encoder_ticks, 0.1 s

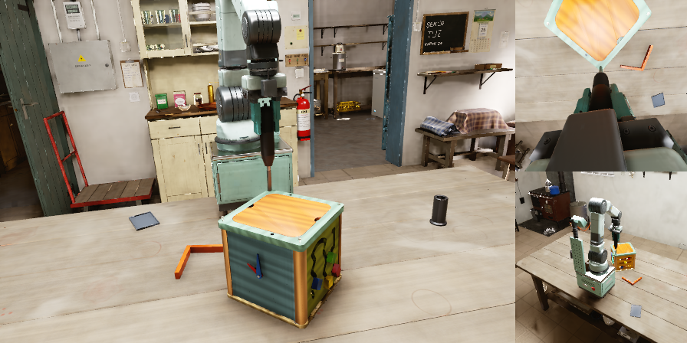R joints -8 0 -1 127 0 54 0, 314 8 361, -1 0 -100, 12 -99 0, 35. Camera 1130 -139 536, -94 14 -33, 16 98 -6
1960,2043,2036,3490,2052,2661,2045,35

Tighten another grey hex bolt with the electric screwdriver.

1961,2046,2035,3496,2054,2650,2043,25
